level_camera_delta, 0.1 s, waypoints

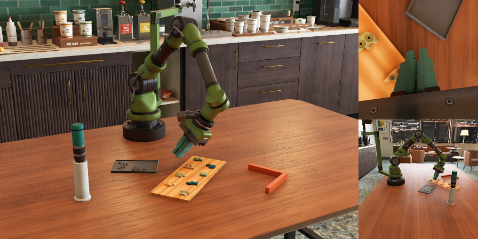R -3 546 1386, -55 82 15, -52 -48 71, 6. Camera 605, 0 30 95, 100 0 0

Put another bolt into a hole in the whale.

R566497504454505546494
